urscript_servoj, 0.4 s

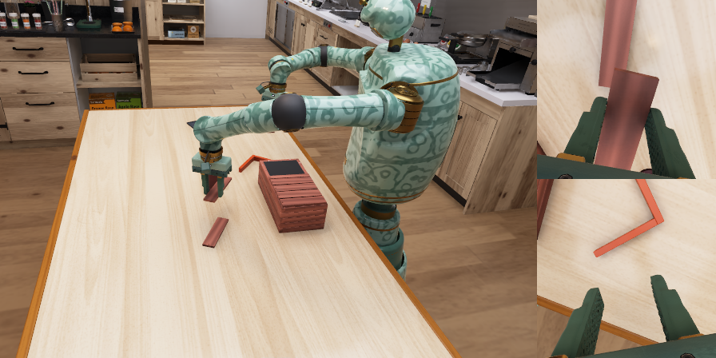R joints 83 55 -83 116 -129 102 -30, 432 -224 942, 1 9 -100, 85 -52 -4, 45. L joints 103 30 -125 71 -91 75 93, 565 248 878, -5 -2 -100, 98 -17 -5, 37. Torso joints 325. Base. Camera 312 1309 1575, 7 -86 -51, -99 -12 7
servoj([1.4446, 0.9563, -1.4417, 2.0243, -2.2556, 1.7865, -0.5180]) # right
rq_move(151) # right
servoj([1.7988, 0.5247, -2.1828, 1.2370, -1.5908, 1.3074, 1.6175]) # left
rq_move(170) # left
set_torso([0.325])
set_base([0.000, 0.000, 0.0000])

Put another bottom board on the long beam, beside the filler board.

servoj([1.5631, 1.0866, -1.5877, 1.8551, -2.1860, 1.7334, -1.4752]) # right
rq_move(125) # right
servoj([1.8493, 0.4667, -2.1684, 1.3434, -1.6022, 1.3547, 1.0302]) # left
rq_move(176) # left
set_base([0.000, 0.000, -0.0001])
